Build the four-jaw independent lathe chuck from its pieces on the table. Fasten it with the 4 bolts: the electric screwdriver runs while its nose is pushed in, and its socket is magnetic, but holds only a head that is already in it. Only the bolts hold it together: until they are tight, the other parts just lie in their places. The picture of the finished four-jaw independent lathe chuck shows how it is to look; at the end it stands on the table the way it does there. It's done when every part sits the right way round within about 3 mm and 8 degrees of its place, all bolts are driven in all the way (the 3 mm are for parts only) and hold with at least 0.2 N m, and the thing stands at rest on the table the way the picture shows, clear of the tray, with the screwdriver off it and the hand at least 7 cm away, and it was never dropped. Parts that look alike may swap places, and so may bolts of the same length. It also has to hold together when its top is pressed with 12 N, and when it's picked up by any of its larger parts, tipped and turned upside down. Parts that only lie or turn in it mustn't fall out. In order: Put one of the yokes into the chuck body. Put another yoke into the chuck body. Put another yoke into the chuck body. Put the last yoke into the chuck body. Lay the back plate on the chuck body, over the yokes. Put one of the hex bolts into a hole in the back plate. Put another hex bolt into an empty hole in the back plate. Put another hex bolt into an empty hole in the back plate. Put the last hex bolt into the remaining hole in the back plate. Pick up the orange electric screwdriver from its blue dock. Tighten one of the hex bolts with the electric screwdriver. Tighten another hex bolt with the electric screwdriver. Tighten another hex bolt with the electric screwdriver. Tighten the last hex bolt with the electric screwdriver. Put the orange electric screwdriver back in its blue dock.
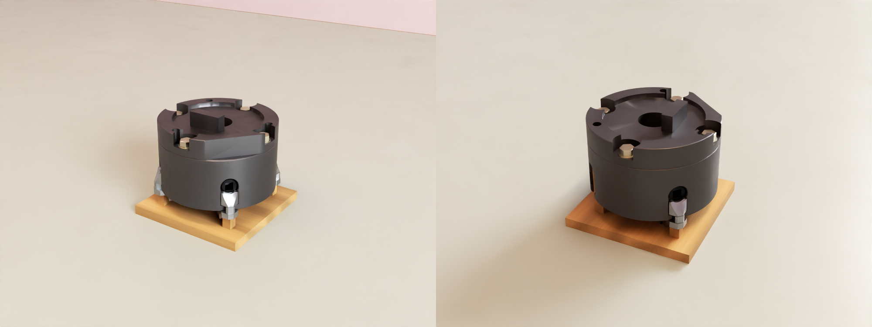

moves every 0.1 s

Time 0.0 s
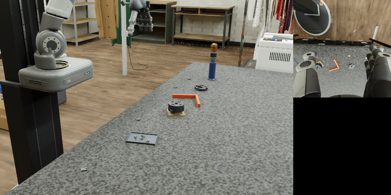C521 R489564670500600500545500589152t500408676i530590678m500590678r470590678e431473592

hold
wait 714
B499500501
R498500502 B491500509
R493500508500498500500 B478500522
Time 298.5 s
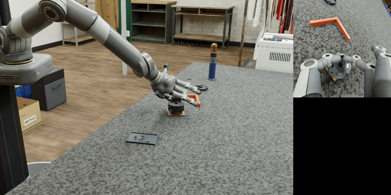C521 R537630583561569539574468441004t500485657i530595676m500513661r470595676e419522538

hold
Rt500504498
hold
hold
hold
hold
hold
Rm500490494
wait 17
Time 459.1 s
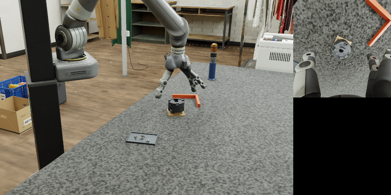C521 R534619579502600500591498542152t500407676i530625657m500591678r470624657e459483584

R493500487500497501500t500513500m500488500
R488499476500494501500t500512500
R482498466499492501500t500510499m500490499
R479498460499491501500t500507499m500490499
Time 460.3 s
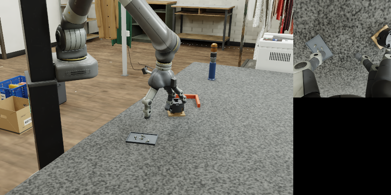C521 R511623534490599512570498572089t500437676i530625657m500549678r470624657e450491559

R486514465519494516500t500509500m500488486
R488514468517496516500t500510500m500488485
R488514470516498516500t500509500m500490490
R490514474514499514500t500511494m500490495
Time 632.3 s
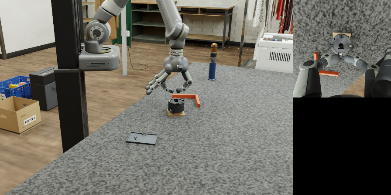C521 R532622584500600499400500495009t500483658i530624657m500515660r470624657e494484645

R479497470494499501500
R475496464495499500500
R474497463
R474499464499499500500
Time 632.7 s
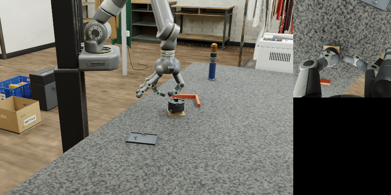C521 R520621567500600492400499494008t500483658i530624657m500515660r470624657e492483640

R473501464
R471502462
R471505460497499500500
R473508460493499500500
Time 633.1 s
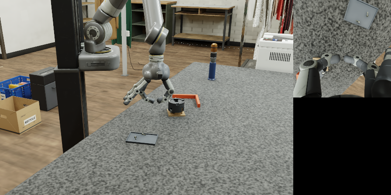C521 R509622552500600491400499492008t500483658i530624657m500515660r470624657e491485628

R474510461488499500500
R473512463483499501500
R476513470480499501500
R482512477479499500500
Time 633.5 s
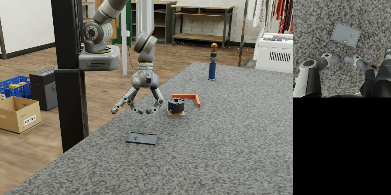C521 R498627536499595469400496491008t500483658i530624657m500515660r470624657e490487622

R483511480479499500500
R484511482479499501500
R487510484479499501500e496507479
R489510486479499500500e508515481
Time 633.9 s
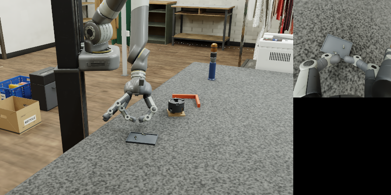C521 R490632526499581442401492491008t500483658i530624657m500515660r470624657e487489613

R493511489483498499500e515520484
R497513493489498499500
R499510497494499499500
hold
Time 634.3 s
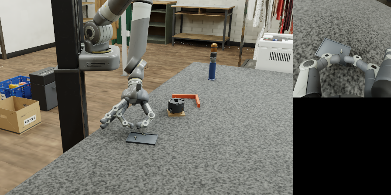C521 R488637522501570428401491490008t500483658i530624657m500515660r470624657e492496607

R500501501499500500500
hold
hold
hold
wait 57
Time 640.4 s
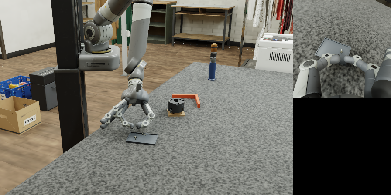C521 R488637523501569428401491490008t500483658i530624657m500515660r470624657e493496607

R500501498
R501504493
R501508489
R501511487
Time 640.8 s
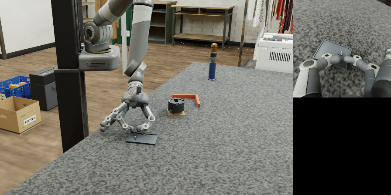C521 R488639520501569428401491490008t500483658i530624657m500515660r470624657e493498605

R501511488
R500508493
R501504498
hold
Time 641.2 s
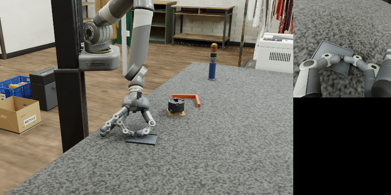C521 R489643516501569428401491490008t500483658i530624657m500515660r470625657e494502601

hold
R499500500
hold
hold
R500500500
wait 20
Rt500505500m500495500
hold
hold
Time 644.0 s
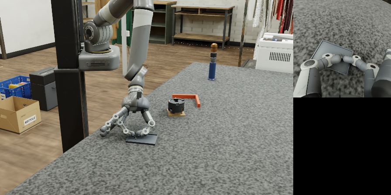C521 R489643516501569428401491490002t500486658i530624657m500512660r470625657e494502601

Rt500504500m500495500
Rt500499500m500499500
Rt500501499i500498502m500497498r500498502
R500499500t500501498i500493506m500496497r500493506
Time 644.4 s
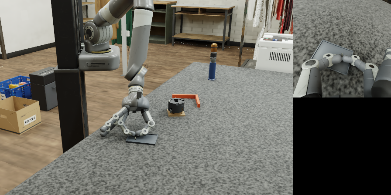C521 R489643516501569428401491490000t500487658i530624657m500510660r470624657e494502601

R500494501t500503498
R500489502i500493506r500492506
R500487503i500493505r500492506
R500489503r500492506
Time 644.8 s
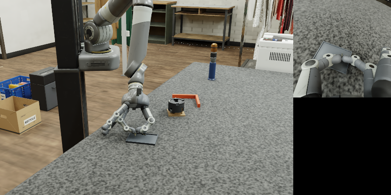C521 R489639517501569428401491490000t500487658i530616665m500510660r470616664e493499604

R501494501i500497502r500492505
Ri500496503r500493504
Ri500495503r500495503
Ri500496502
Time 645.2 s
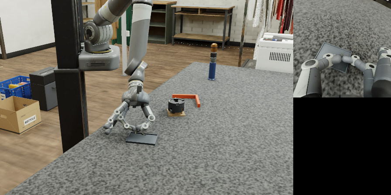C521 R489637517501569428401491490000t500487658i530610669m500510660r470607670e492498605

Ri500498501
Ri500497501
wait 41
Rm500497499
hold
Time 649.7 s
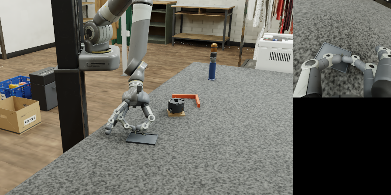C521 R489637517501569428401491490000t500487658i530605671m500510660r470606671e492498605

hold
Rm500496498
hold
hold
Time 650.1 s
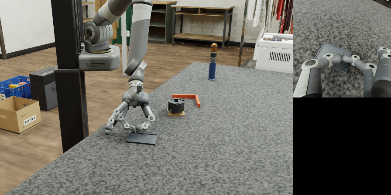C521 R489637517501569428401491490000t500487658i530605671m500510660r470606671e492498605

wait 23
Rm500495497
hold
hold
hold
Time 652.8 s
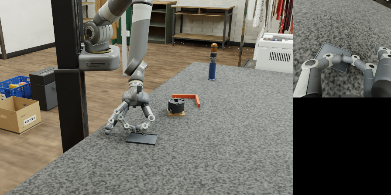C521 R489637517501569428401491490000t500487658i530605671m500510660r470606671e492498605

hold
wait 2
Rt500502499
hold
hold
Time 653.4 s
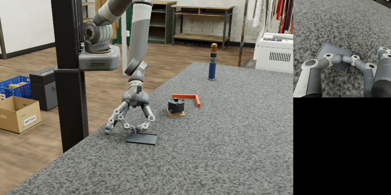C521 R489637517501569428401491490000t500487658i530605671m500510660r470606671e492498605

hold
hold
hold
Rm500496498
hold
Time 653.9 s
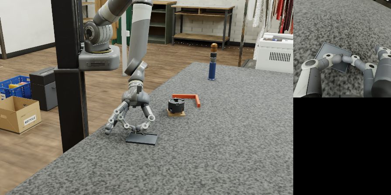C521 R489637517501569428401491490000t500487658i530605671m500510660r470606671e492498605

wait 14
Rt500503498
hold
hold
hold
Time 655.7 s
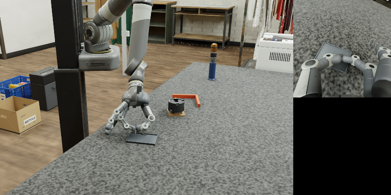C521 R489637517501569428401491490000t500487658i530605671m500510660r470606671e492498605

hold
hold
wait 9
R500499500503500500500i500499501m500494497r500498501
R500498499512501500500t500504498i500496503r500495503
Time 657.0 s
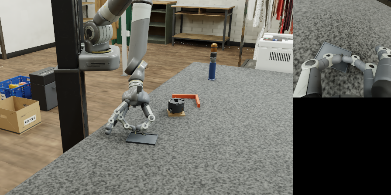C521 R489637517501573431401492490000t500487658i530604671m500510660r470605671e492497605

R500498497519501500500i500494503r500493504
R500497497522501500500i500493504r500493503
R500497498523501500500i500494503r500495502
R500497498523500500500r500496502
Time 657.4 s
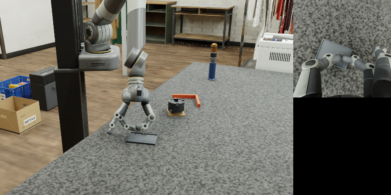C521 R489637517500591458401495490000t500487658i530597675m500510660r470597675e484493603

R499497497524500500500i500497501e483504479
R499498496525501500500r500498501
R501498498524499501500
R505497504522492501500
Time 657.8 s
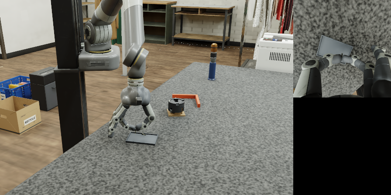C521 R489636517499600492401498487000t500487658i530595676m500510660r470595676e479496593

R510497510518484501500
R515496517509475501500
R520494523502468500500e494490507
R522492526500465499500
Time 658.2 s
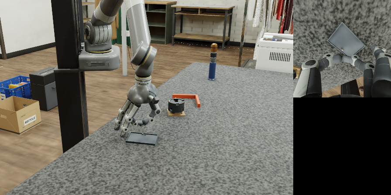C521 R497633525498600502415500448000t500487658i530595676m500510660r470595676e476497591

R520492525499465499500
R521493524499465499500
R521492523500465499500
R520493523500465498500
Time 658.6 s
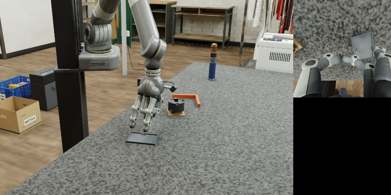C521 R506630536499600500455500411000t500487658i530595676m500510660r470595676e474491597

R520494524500465498500
R521493524500465498500
R522493524500465498500
R521493523501465499500
